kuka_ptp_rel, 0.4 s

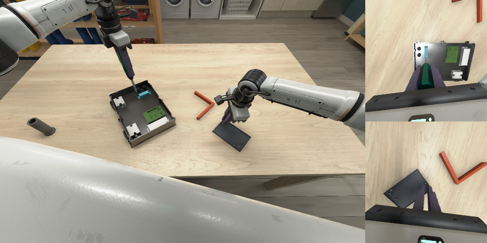R joints 78 24 -98 84 -107 69 -43, 524 -90 40, 14 5 -99, 94 30 15, 11. L joints 88 45 -85 64 -93 93 -16, 574 368 184, 0 -1 -100, -57 -82 1, 29. Torso joints 374. Base. Camera 138 17 569, 53 13 -84, 24 -97 0

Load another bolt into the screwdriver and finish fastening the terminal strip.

R: PTP_REL {A1 -0.51, A2 -0.35, A3 -0.22, A4 -0.28, A5 -0.46, A6 -0.41, A7 0.28}
L: PTP_REL {A1 -1.27, A2 -0.06, A3 -0.21, A4 -0.15, A5 -0.32, A6 -1.39, A7 -0.11}
L: GRIP(0.1)
